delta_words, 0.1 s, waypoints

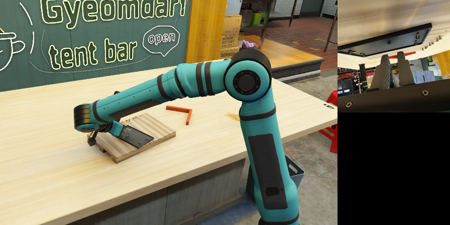R -127 658 1060, 52 57 64, -77 0 63, 14. Base. Camera 725, 3 47 88, 100 -7 0

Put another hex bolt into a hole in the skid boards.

R down 13 ccw 1 B500499500
